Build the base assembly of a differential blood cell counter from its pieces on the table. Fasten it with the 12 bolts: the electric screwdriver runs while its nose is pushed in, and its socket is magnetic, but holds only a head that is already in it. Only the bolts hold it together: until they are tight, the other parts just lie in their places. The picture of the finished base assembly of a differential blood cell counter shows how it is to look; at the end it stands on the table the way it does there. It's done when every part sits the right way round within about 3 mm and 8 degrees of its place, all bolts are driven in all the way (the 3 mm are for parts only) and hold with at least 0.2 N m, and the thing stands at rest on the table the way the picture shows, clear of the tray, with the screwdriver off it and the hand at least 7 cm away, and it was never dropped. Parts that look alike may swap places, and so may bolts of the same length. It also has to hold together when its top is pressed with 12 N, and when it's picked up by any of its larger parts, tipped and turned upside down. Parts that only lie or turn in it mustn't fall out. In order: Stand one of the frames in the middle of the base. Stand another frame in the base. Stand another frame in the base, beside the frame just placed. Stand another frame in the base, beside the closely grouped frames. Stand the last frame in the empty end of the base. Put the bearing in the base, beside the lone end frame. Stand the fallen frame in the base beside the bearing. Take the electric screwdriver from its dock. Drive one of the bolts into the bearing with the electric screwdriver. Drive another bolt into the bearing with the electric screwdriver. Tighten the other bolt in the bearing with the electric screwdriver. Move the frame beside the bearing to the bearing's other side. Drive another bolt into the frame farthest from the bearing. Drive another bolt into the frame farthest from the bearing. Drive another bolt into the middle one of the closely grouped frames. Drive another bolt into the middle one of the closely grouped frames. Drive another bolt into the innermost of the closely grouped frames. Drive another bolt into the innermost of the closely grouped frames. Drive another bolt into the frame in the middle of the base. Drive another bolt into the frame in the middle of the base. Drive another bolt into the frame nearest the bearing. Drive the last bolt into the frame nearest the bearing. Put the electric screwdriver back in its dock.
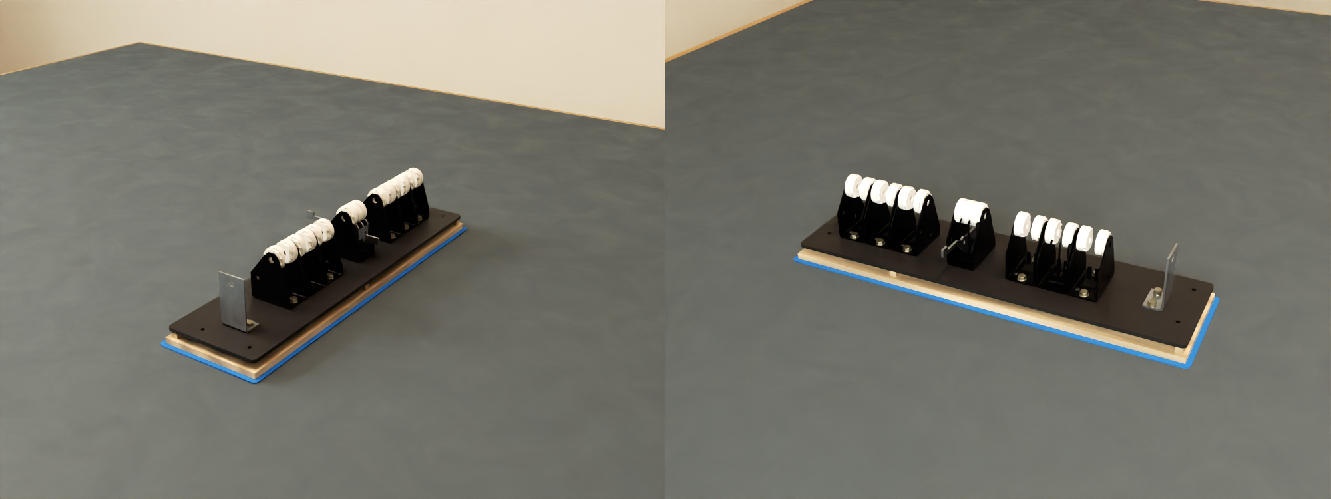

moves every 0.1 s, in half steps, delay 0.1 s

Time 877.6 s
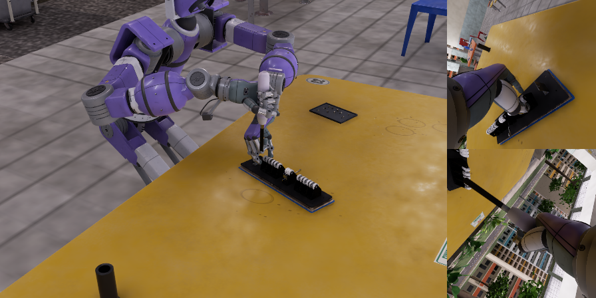C528 R528649581553506416584506554000t535565602i520540564m506540564r490538558e411658616 L524709627531593480577487562016t515475625i515431625m506457574r490460566e543655722

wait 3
Rr500504497
Rm500507495
L498490501
L497476503
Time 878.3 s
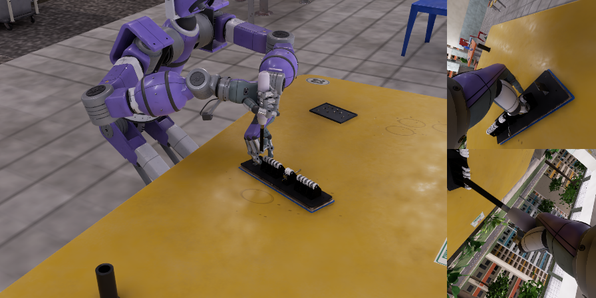C528 R528649581553506416584506554000t535565602i520541565m506540564r490538558e411658616 L524708627531593480577487562016t515475625i515431625m506457574r490460566e543655722

Ri501507494 L493458504
L491444505
L491444505
L493456504
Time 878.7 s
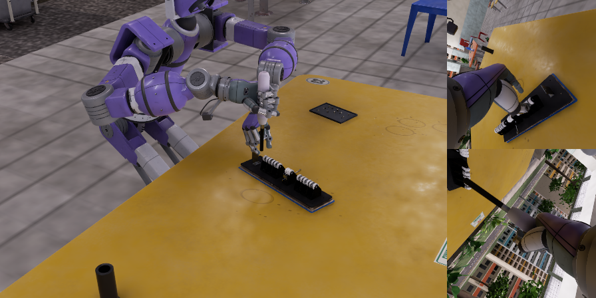C528 R528649581553506416584506554000t535565602i520541565m506540564r490538558e411658616 L523698628532593480577487562016t515475625i515431625m506457574r490460566e543650722

L495474504
L497488503
hold
hold
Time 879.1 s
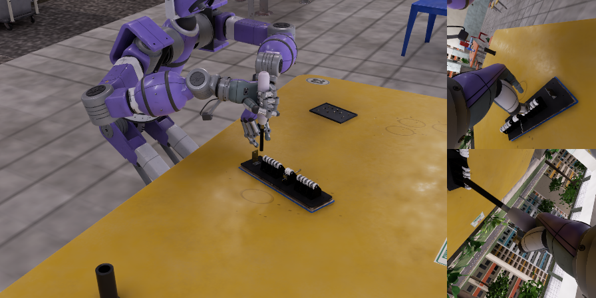C528 R528649581553506416584506554000t535565602i520541565m505540564r490538558e411658616 L522695628531593480577487562016t515475625i515431625m506457574r490460566e544648722

Rm499507495
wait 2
Rr499503497
Lt500501500i500499500
Lt499507502i499491502
Lt499520502i499480502
Lt500530499i500471499
Lt501529497i501474497
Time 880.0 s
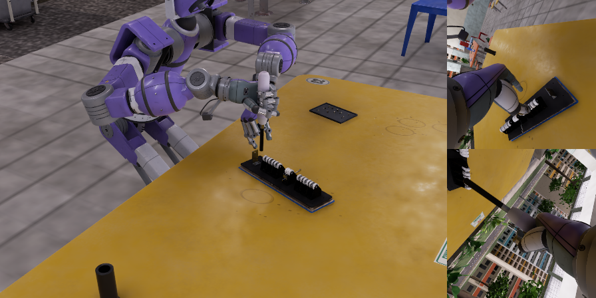C528 R528649581553506416584506554000t535565602i520541565m505540564r490538558e411658616 L522695628531593480577487562037t514488627i514416628m506457574r490460566e544648722

Rm500507495 Li501484496
hold
hold
hold
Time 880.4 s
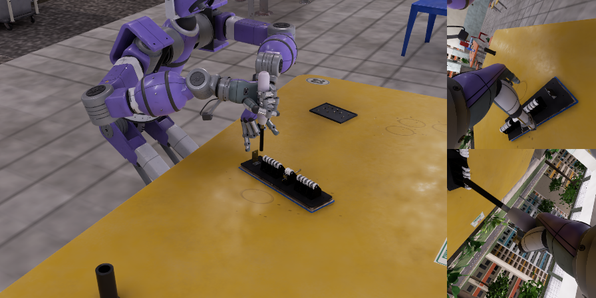C528 R528649581553506416584506554000t535565602i520541565m505540564r490538558e411658616 L522695628531593480577487562069t515512623i515399625m506457574r490460566e544648722

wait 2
Rr500503497 Lt500497501i500499500
Lt500489501i500505500
Lt500485501i500511500
Lt500487498i500511497
Lt500490493i500511490
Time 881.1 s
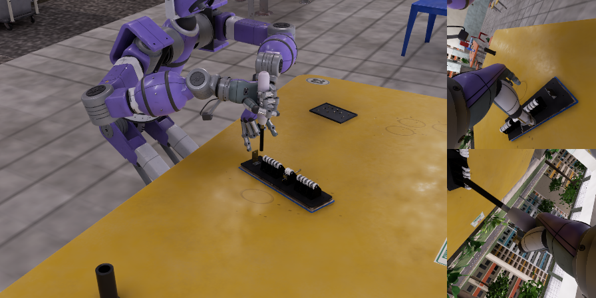C528 R528649581553506416584506554000t535565602i520541565m505540564r490538558e411658616 L522695628531593480577487562052t516499624i515408625m506457574r490460566e544648722

Lt500489487i501512483
Rm500507495 Lt500490485i501511486
Lt501490489i501510492
Lt501488494i501510498
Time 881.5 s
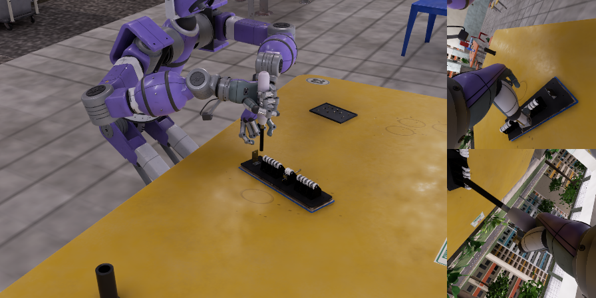C528 R528649581553506416584506554000t535565602i520541565m505540564r490538558e411658616 L522695628531593480577487562028t516484609i516425608m506457574r490460566e544648722

Lt501490498i501511500
Lt501490499i501512500
Li501505500
Lt501495500i501505500
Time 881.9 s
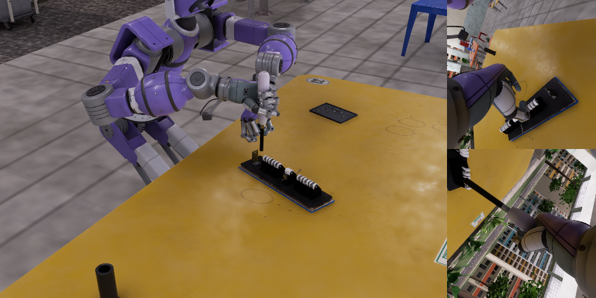C528 R528649581553506416584506554000t535565602i520541565m505540564r490538558e411658616 L522695628531593480577487562011t517473607i518437608m506457574r490460566e544648722

Lt500494500i500503500
Lt499499500i500503499
Rr500504497 Lt500497497i501509496m500500498r500500498
Lt501491494i503514492m500500497r500500497
